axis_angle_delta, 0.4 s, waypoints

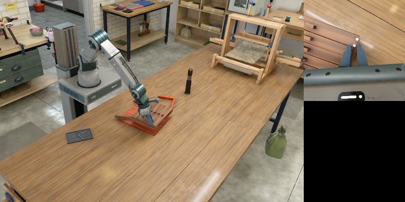R 634 -21 852, 31 19 -93, 54 -84 1, 11. Base. Camera 1400 -1061 1863, -50 67 -55, 79 62 4

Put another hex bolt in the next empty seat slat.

position: -0.4 -0.2 0.9; rotation: -0.49 0.78 -0.38 1.4
base: 0.0 0.0 0.0
